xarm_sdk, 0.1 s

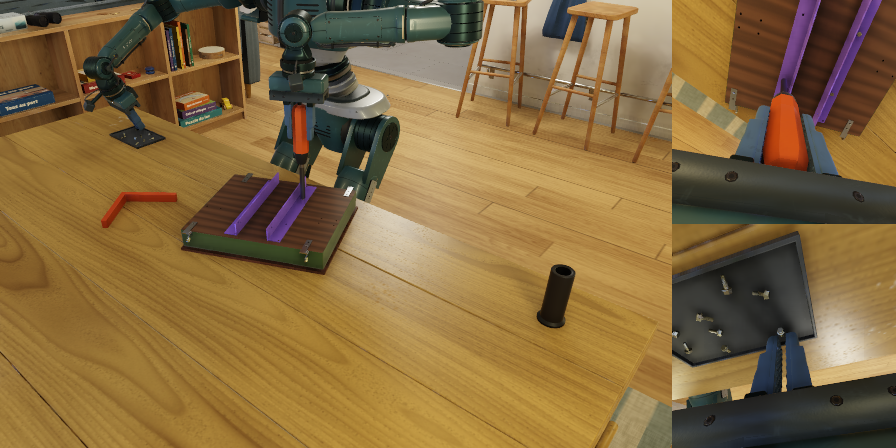R 320 -470 19, -41 3 -91, -7 -100 0, 6. L 375 267 209, 0 0 -100, 46 -89 0, 30. Base. Camera 1159 1033 661, -65 -55 -52, -65 76 0
right.set_servo_cartesian([319.9, -469.7, 19.3, -179.8, 24.1, -4.0])
right.set_gripper_position(49)
left.set_servo_cartesian([375.1, 267.0, 209.3, -179.8, -0.1, 27.6])
left.set_gripper_position(235)
base.move(0.0, 0.0, 0.0)

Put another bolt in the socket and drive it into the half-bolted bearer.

right.set_servo_cartesian([321.3, -469.8, 19.3, -179.8, 24.1, -4.0])
right.set_gripper_position(26)
left.set_servo_cartesian([375.2, 267.0, 204.4, -179.9, -0.1, 27.6])
left.set_gripper_position(8)
base.move(0.0, 0.1, 0.0)
